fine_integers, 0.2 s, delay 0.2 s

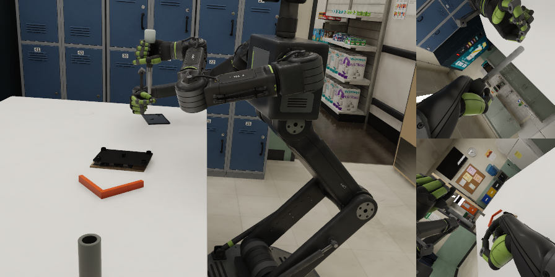R 430 -198 147, -58 82 2, 82 58 0, 0, tips 18 40 106, 19 53 107, 7 45 64, -10 43 57, -22 41 52. L 506 -138 318, 92 38 -5, -37 92 12, 0, tips 34 -65 103, 20 -39 68, 5 -37 68, -9 -32 64, -22 -30 62. Base. Camera 553 1269 507, -22 -92 -31, -98 21 7
43010,-19754,14730,-7338,-14211,-7548,0,1799,4032,10571,1901,5319,10736,661,4454,6436,-992,4271,5726,-2177,4092,5215,50553,-13767,31840,-2171,16191,3954,0,3425,-6518,10253,1961,-3857,6755,503,-3693,6763,-912,-3206,6366,-2180,-3042,6165,0,0,0

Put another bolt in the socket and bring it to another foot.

43218,-18278,15294,-7692,-13068,-8716,9,1856,4267,10448,1991,5073,10535,658,4459,6435,-1004,4245,5744,-2132,4090,5264,50534,-13769,31928,-2186,16252,3942,0,3305,-6840,10066,2082,-4548,5550,521,-4294,5765,-1015,-4304,5268,-2244,-4135,4873,5,-3,1
